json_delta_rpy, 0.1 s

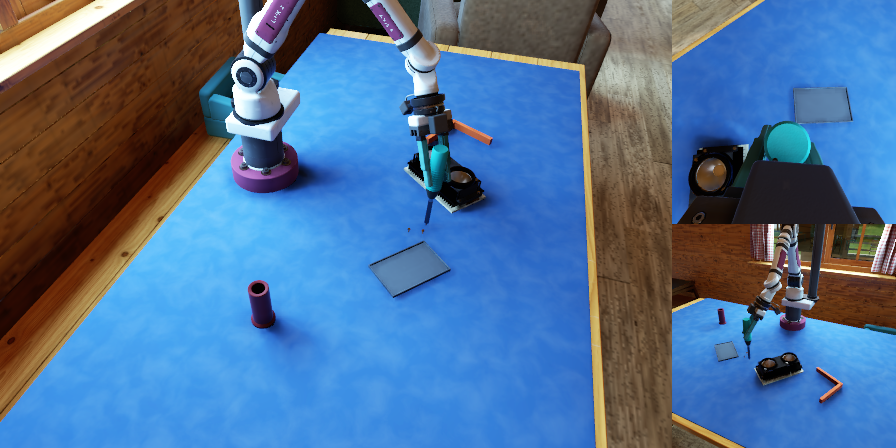R 440 -67 146, 32 -39 -86, -76 -65 1, 33. Camera 486 -901 814, -22 67 -71, 95 31 0

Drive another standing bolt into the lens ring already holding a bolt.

{"arm": {"grip": 0.00}}
